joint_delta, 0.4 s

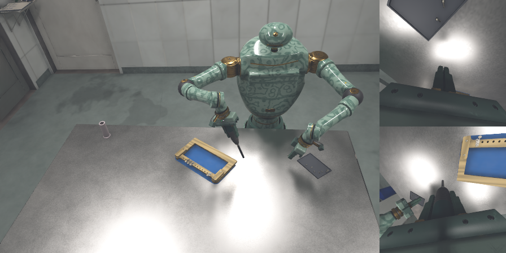R joints 103 54 -74 97 -112 104 35, 559 -238 240, 15 34 -93, -36 -86 -37, 35. L joints 97 26 -96 80 -96 79 -87, 557 58 76, -12 -38 -92, 92 -38 4, 2. Torso joints 230. Base. Camera 1646 -253 1282, -74 -13 -66, -8 99 -11

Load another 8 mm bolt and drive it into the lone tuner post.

R398509603645548347699490 L448428577424573465511501 B500500500
